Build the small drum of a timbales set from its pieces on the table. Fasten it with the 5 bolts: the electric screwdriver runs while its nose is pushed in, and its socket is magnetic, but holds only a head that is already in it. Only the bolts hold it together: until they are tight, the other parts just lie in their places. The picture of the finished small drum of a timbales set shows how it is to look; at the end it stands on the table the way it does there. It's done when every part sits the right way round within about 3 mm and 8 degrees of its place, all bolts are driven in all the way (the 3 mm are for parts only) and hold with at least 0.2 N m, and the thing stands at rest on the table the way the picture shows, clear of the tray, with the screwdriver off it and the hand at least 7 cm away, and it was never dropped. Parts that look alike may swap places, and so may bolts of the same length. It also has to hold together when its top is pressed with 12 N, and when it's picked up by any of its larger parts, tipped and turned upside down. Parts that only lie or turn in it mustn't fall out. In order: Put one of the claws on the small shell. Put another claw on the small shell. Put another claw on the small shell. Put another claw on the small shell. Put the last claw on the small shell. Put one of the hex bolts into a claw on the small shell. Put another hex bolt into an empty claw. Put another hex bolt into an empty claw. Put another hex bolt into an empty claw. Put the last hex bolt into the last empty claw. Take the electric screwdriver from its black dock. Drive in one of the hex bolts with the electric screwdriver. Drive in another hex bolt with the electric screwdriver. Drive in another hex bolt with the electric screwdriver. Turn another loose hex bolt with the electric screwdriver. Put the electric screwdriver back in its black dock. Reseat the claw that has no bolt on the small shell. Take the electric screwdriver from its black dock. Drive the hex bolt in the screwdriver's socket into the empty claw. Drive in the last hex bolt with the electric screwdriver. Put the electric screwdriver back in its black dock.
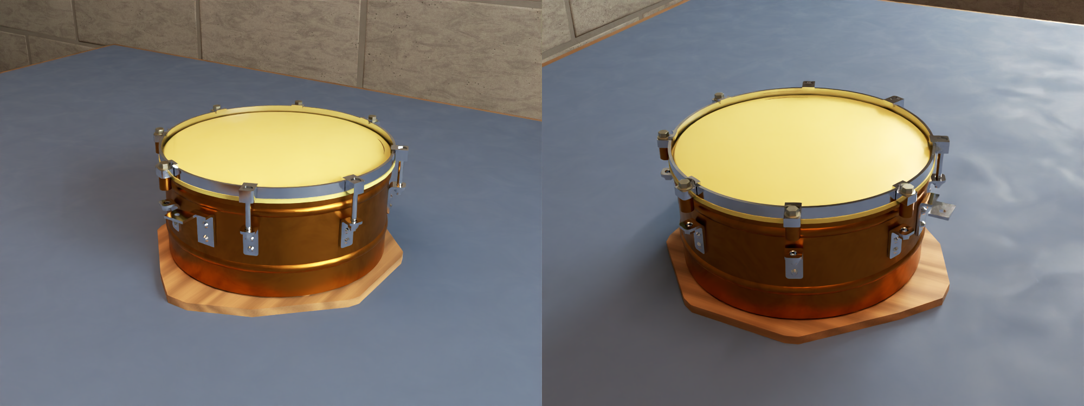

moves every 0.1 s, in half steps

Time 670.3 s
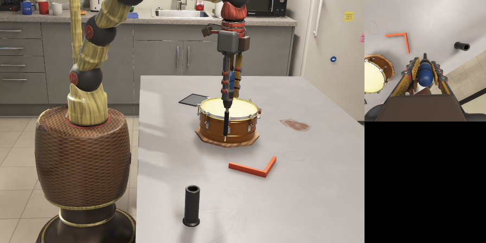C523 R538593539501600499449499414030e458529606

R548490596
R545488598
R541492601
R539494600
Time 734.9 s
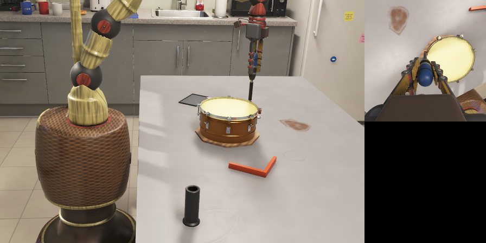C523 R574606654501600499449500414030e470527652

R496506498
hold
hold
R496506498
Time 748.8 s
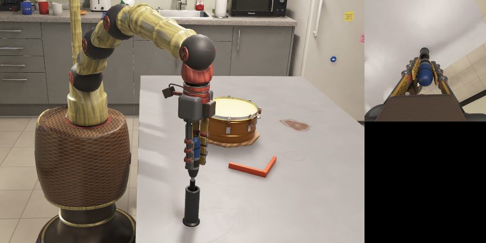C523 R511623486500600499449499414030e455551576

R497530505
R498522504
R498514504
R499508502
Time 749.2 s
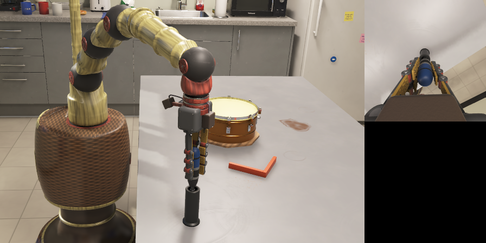C523 R511630486501600499449499414030e455552576

R499500502
hold
hold
hold
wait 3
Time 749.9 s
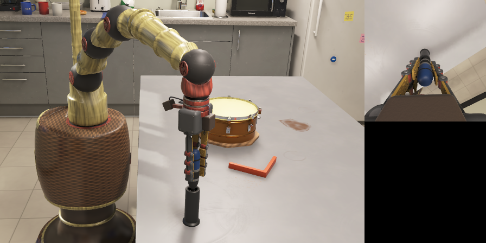C523 R511630486501600499449499414030e456552575

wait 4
R496496503
R496498504
R497502505
R497504505
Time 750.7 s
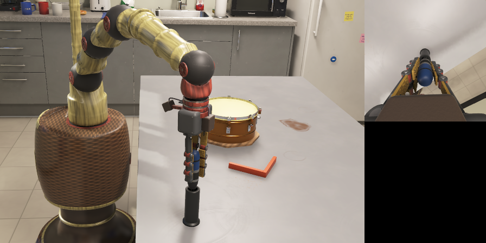C523 R511632487501600499449499414030e455552576

R498504504
R497504501
R497504501
R496506503
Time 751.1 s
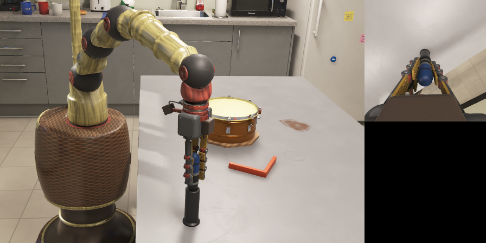C523 R511634487501600499449499414030e455552576

R496506503
R496506503
R496492503
hold
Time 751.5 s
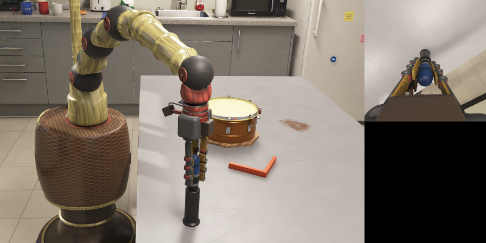C523 R511634487501600499449499414030e455552576

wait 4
R496496503500500500520
hold
hold
hold
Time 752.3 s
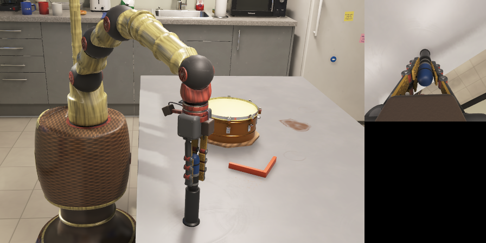C523 R511634487501600499449499414031e455552576

hold
hold
hold
hold
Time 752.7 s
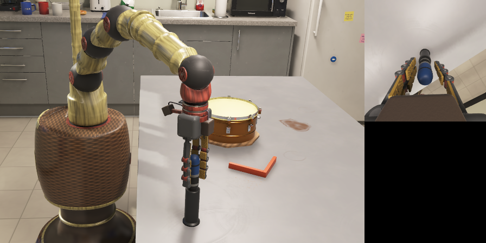C523 R511634487501600499449499414050e455552576

R499496502500500500510
R496484503
R496464504
R496434504
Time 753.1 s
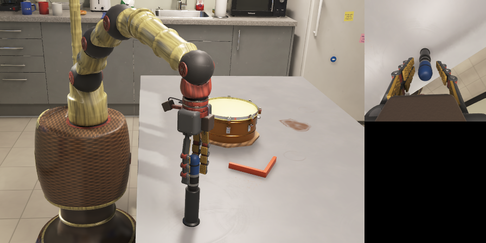C523 R510630487501600499449499414060e455551576

R496412503
R497406501
R496416503
R496434503
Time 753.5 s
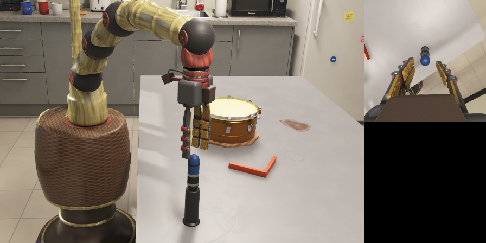C523 R510611487501600499449499414060e455549577

R496450503
R496470503
hold
R496496503
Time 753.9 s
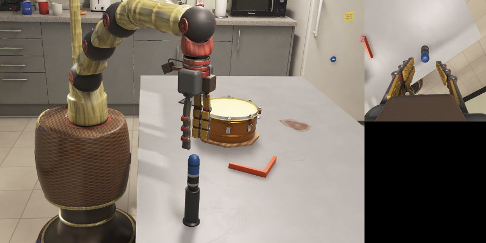C523 R510606487501600499449499414060e455549576

hold
hold
hold
hold
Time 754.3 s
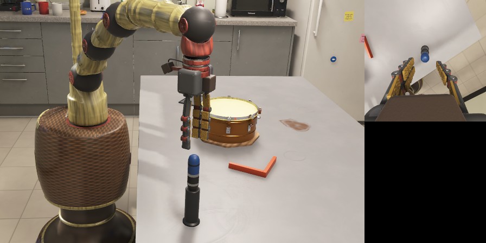C523 R510606487501600499449499414060e455549576

hold
hold
hold
hold
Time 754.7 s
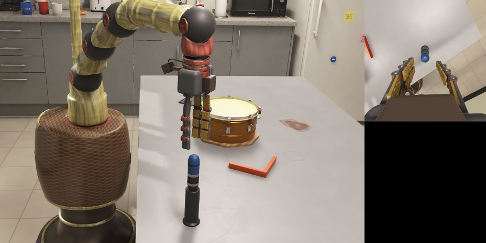C523 R510606487501600499449499414060e455549576

done
